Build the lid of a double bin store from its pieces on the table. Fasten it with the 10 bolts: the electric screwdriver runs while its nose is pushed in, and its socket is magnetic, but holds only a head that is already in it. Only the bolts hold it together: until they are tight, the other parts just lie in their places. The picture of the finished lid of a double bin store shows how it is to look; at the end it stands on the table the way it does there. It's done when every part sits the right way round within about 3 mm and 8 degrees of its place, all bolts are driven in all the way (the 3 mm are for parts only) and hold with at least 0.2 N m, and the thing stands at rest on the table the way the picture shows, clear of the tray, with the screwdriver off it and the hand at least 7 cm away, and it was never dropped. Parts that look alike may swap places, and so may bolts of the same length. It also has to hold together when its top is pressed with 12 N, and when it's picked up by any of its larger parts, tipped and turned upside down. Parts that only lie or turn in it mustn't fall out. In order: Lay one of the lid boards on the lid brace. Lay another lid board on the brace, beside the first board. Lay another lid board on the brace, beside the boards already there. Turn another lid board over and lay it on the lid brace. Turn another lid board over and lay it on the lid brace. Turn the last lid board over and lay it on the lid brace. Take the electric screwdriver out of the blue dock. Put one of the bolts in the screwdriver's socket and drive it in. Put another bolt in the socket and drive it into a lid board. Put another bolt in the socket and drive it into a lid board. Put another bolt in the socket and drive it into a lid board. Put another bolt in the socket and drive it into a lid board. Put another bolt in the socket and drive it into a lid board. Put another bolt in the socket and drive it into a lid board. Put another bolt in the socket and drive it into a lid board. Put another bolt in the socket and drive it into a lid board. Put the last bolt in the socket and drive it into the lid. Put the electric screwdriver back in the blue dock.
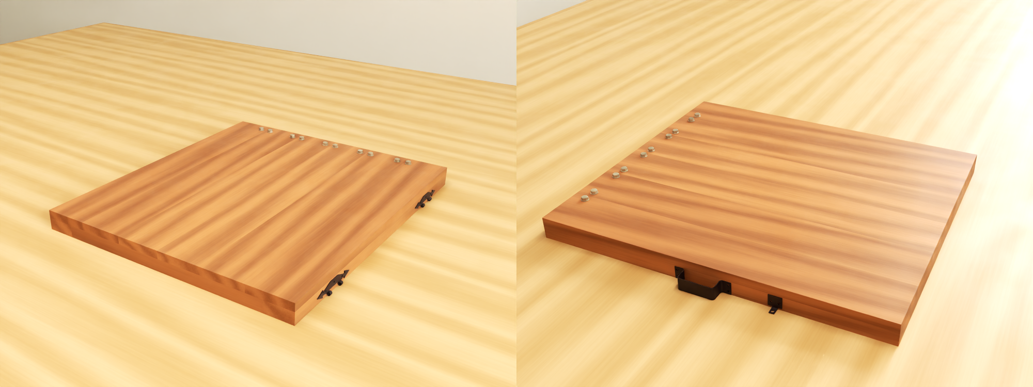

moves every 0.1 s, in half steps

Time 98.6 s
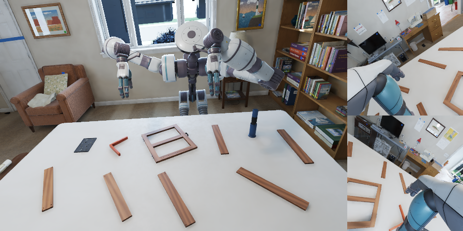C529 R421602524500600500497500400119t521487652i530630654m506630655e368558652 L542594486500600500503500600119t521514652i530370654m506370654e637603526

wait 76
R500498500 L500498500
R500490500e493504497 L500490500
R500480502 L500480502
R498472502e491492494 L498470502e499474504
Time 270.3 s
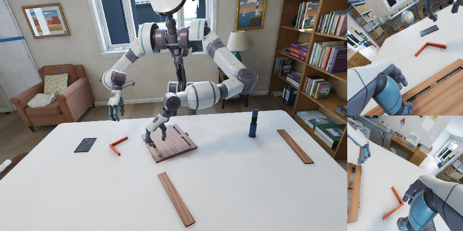C529 R398645522500600500470500404046t521524653i530591654m506591654e349620644 L463662470506600502591494540047t521476653i530409655m506408655e593598511

L524500403498498502500
L525500405498498502500
L527502406498498502500
L527504404498498502500e483488489
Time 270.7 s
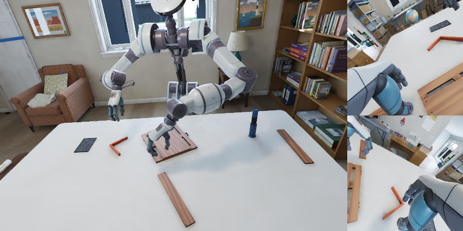C529 R398645522500600500470500404046t521524653i530591654m506591654e349620644 L469663449504600502591495541047t521476653i530409655m506408655e591596509

L526506402498496502500
L526506402
L525514407498498502500
L525514405497498503500
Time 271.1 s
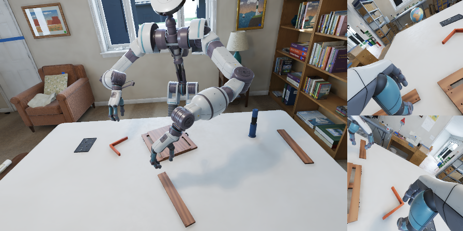C529 R398645522500600500470500404046t521524653i530591654m506591654e349619644 L475664428502600502590497543047t521476653i530409655m506408655e585595506

L523518405
L521524408496498501500e445500483
L519530416
L517538427498498500500
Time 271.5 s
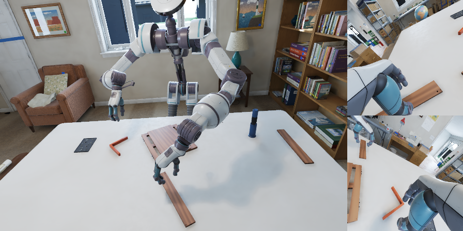C529 R398645522500600500470500404046t521524653i530591654m506591654e349620644 L480669408501600501590499544047t521476653i530409655m506408655e572595503

L515540444498498500500
L512536459
L507528474
L501518487498498500500
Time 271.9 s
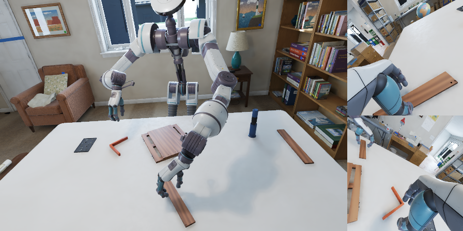C529 R398645522500600500470500404046t521524653i530591654m506591654e349620644 L482677398500600501590500544047t521476653i530409655m506408655e560597502

L501512496
hold
hold
hold
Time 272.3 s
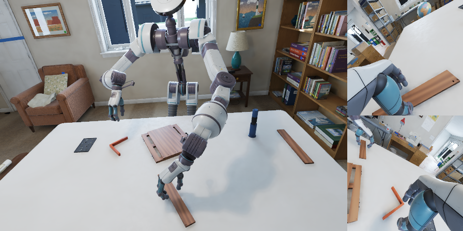C529 R398645522500600500470500404046t521524653i530591654m506591654e349620644 L482678397500600501589500545047t521476653i530409655m506408655e559598502

hold
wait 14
L504504499
L508510500500502500500
L509516502
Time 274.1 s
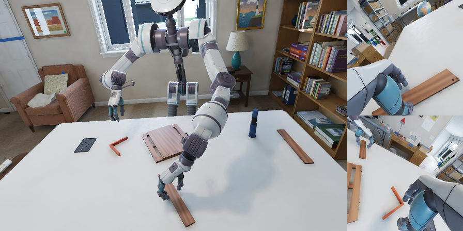C529 R398645522500600500470500404046t521524653i530591654m506591654e349620644 L483679397500600501589500545047t521476653i530409655m506408655e559598502

L508518500t500499500i500501500m500502500
L504516499t500496500i500504500m500504500
L502512500t501493499i500505499m500503499
L500508500t501482497i500511498m500506498
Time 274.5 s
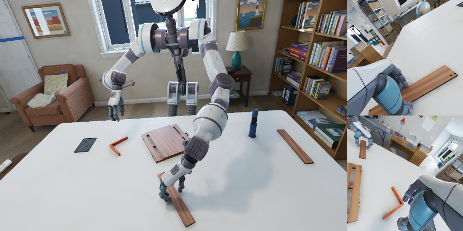C529 R398645522500600500470500404046t521524653i530591654m506591654e349620644 L484683398500600501590500544040t522472653i530412654m506412655e558600503

Lt502474493i500516496m500509497
Lt501484496i500510498m500506499
Lt501491498i500505499m500503499
Lt501490497i500506499m500504499
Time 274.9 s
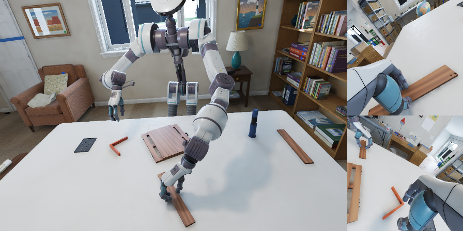C529 R398645522500600500470500404046t521524653i530591654m506591654e349620644 L484683398500600500590500544025t522462651i530419653m506414653e558600503

Lt501489497
Li500507498m500505499
Lt501488497
Lt501487496i500508498
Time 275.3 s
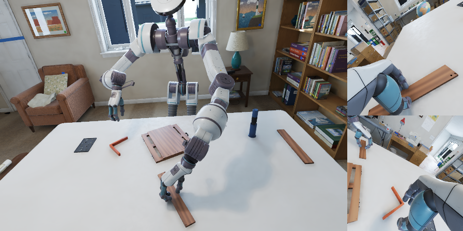C529 R398645522500600500470500404046t521524653i530591654m506591654e349620644 L484683398500600500590500544025t522462652i530419653m506415654e558600503

Lt501486495
Lt501485495i499509497m500506498
Lt501484495
Lt502483495i500510497
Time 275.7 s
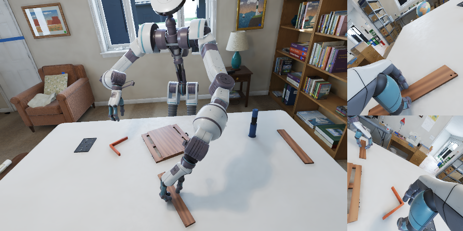C529 R398645522500600500470500404046t521524653i530591654m506591654e349620644 L484683398500600500590500544025t522462652i530419653m506415654e558600503

Lt502482494i500511497
Lt502481494m501507498
Lt502480493i500512496
hold
Lt502479493i499513496m500508498
Lt502478492i499514496m500508497
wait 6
L502502500
L502498500
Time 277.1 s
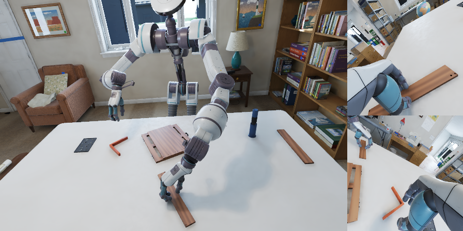C529 R398645522500600500470500404046t521524653i530591654m506591654e349620644 L484683398499600501590500544025t522462651i530419653m506415654e558600503

L502492500
L500478500
L500462500
L498450500e523474493
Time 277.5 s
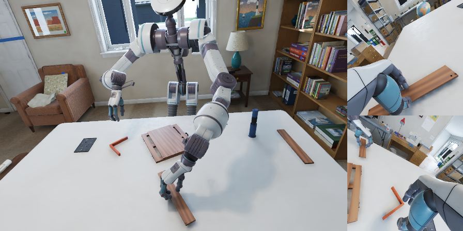C529 R398645522500600500470500404046t521524653i530591654m506591654e349620644 L484678397500600500590500544024t522462651i529419653m506414654e561599502

L500444500
L502448500
L500458500
L500468498
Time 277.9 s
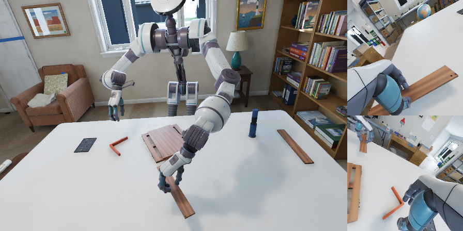C529 R398645522500600500470500404046t521524653i530591654m506591654e349619644 L484668398500600500590500544024t522462651i529419653m506414654e566594501

L500480498
hold
L498498500
hold
hold
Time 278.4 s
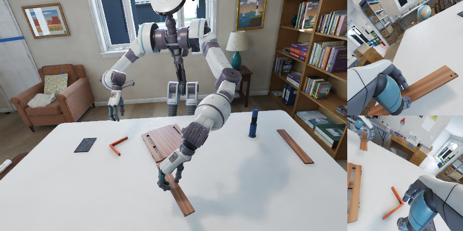C529 R398645522500600500470500404046t521524653i530591654m506591654e349619644 L484665397500600501590500544024t522462651i529419653m506414654e566593501

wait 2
B499501499
B496504498
B491508496
B487513494
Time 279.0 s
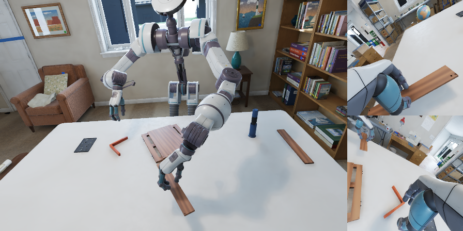C529 R400645524500600500470500405046t521524653i530591654m506591654e352619646 L484665399500600501590500543024t522462651i529419653m506414654e567593501

B483517492
B479521490
B475524488
B472527487
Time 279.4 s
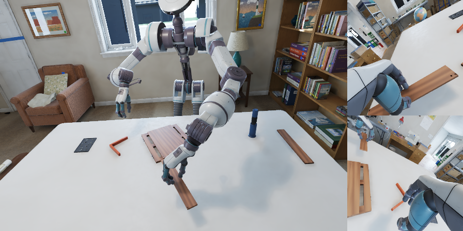C529 R409645534500600500467500406046t521524653i530591654m506591654e363619656 L489665406500600501591500541024t522462651i529419653m506414654e574593505

B469530486
B466532484
B464534483
B463536482
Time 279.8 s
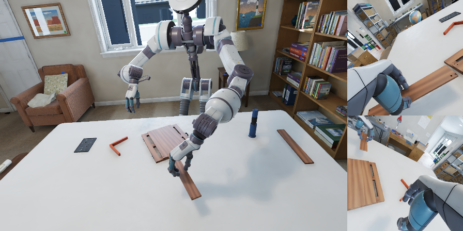C529 R422645548500600500462500407046t521524653i530591654m506591654e381619672 L496665417500600501593500536024t522462651i529419653m506414654e586593512

B462538482
B461539481
B460539481
B460539481
